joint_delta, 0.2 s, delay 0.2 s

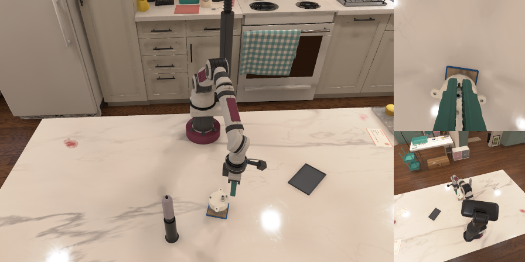R joints -10 46 74 -20 76 90, 467 85 124, -8 1 -100, 97 -22 -8, 6. Camera 1133 -47 964, -77 1 -64, 3 100 -2

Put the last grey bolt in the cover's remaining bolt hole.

R474528502399463590494
